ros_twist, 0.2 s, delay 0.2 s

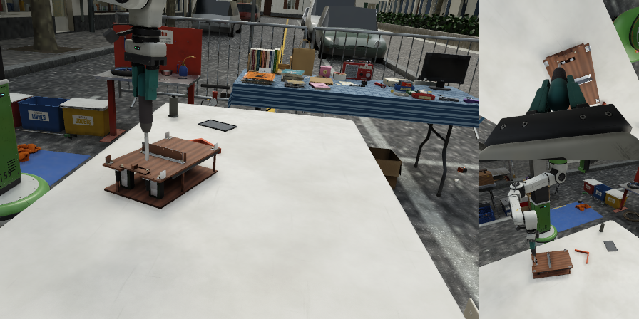R 715 -407 1050, -2 -3 -100, -88 48 0, 32. Base. Camera 1051 -1331 1266, -9 93 -36, 99 13 7

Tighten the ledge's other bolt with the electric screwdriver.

twist: {linear: {x: 0.005, y: 0.001, z: -0.001}, angular: {x: 0.00, y: 0.00, z: 0.00}}
gripper: {position: 0.000}
cmd_vel: {linear: {x: 0.000, y: 0.000}, angular: {z: 0.00}}
